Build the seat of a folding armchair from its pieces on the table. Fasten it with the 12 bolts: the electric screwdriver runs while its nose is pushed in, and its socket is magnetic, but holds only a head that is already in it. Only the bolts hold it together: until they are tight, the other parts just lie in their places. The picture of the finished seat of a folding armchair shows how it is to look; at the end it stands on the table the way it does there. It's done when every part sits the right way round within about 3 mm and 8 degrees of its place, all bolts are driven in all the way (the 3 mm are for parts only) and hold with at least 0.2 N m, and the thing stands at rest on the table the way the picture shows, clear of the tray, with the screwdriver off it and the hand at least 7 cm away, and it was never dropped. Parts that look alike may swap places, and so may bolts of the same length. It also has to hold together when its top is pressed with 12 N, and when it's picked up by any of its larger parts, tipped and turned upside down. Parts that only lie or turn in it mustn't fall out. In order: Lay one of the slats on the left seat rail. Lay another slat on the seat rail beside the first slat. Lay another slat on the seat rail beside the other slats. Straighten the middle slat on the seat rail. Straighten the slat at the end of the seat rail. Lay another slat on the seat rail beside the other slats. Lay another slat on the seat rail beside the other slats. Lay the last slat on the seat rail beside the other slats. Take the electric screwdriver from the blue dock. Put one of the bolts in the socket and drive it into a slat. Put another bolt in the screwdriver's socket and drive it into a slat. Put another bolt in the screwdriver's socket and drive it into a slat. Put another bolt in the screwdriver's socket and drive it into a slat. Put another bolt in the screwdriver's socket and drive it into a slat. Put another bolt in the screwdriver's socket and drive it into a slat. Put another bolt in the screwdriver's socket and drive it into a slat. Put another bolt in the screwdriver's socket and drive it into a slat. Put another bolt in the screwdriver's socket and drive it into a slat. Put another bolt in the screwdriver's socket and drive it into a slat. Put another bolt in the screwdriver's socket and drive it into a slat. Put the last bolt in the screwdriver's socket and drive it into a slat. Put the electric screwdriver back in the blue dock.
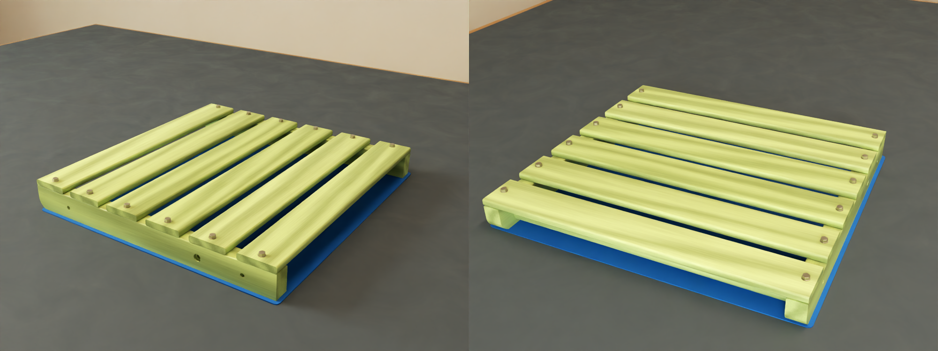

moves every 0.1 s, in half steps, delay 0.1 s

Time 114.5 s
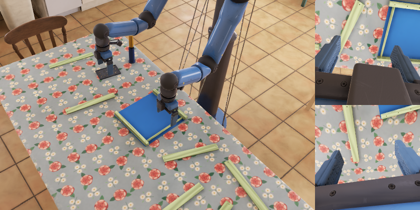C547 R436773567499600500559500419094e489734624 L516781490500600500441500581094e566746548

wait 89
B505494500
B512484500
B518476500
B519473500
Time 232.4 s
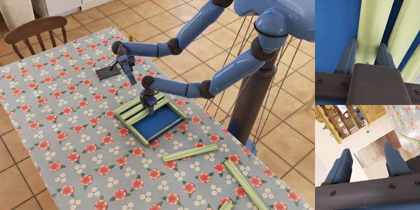C547 R473769542537516408523594525058e529767610 L493844555500600500435500576039e568773532

hold
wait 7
L502500501
L502498501
L501498502
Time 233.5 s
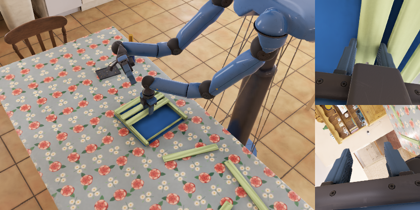C547 R473769542537516408523594525058e529767610 L493844555500600500435500576039e569773532

L503498505
L499498502
L498498501
L501498498
L503498497
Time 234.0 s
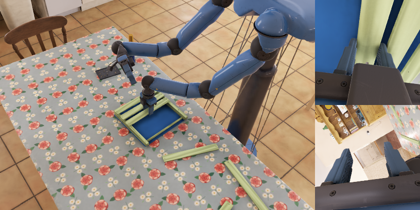C547 R473769542537516408523594525058e529767610 L493844555500600500435500576039e568773532

L504500499
L505502506
L500502506
L496500505500502500500
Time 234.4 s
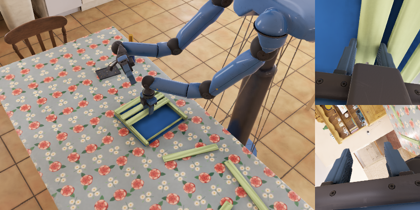C547 R473769542537516408523594526058e529767610 L493844555500600500435500576039e569773532

L498500499
L499500496
L502500499
L506500502
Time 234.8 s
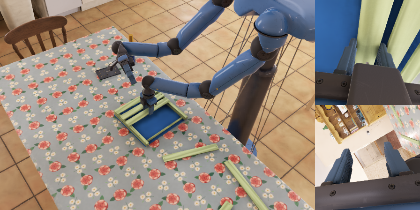C547 R473769542537516408523594525058e529767610 L493844555499600500435500576039e569773532

L505500506
L500500506
L499500504
L498502499
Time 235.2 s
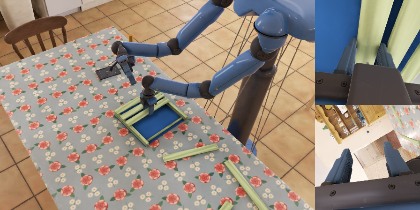C547 R473769542537516408523594526058e529767610 L493844555499600500435500576039e569773532

hold
L502502501
hold
hold
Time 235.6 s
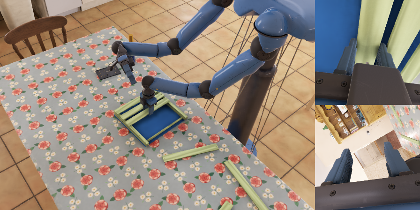C547 R473769542537516408523594525058e529767610 L493844555500600500435500576039e569773532

L501502502
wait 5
L501502502500502500514
L501502502500502500503
hold
hold
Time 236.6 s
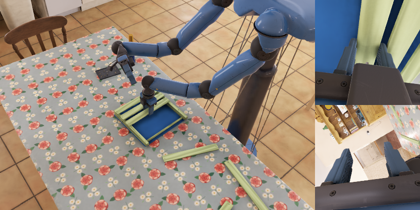C547 R473769542537516408523594525058e529767610 L493844555500600500435500576039e569773532

hold
hold
hold
hold
